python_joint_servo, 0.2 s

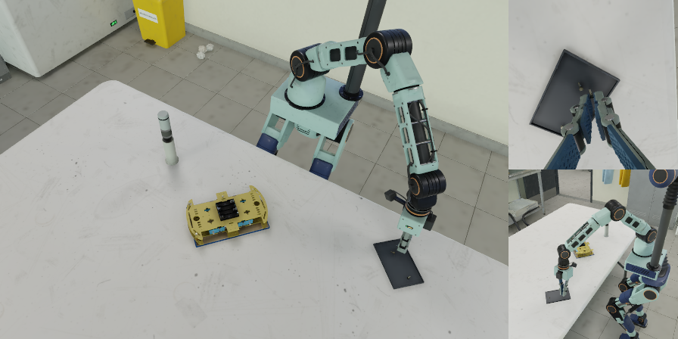R joints -62 47 -9 83 15 45 137, 356 512 804, 0 13 -99, -100 3 0, 6. Torso joints 280. Base. Camera 1087 396 1830, -55 -31 -77, -52 85 3
arm.servo_j([-1.079, 0.817, -0.165, 1.450, 0.268, 0.784, 2.389])
arm.gripper.move(0.006)
torso.move(0.280)
base.move(0.000, 0.000, 0.000)

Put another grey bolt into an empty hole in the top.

arm.servo_j([-1.068, 0.800, -0.167, 1.436, 0.207, 0.848, 2.297])
arm.gripper.move(0.005)
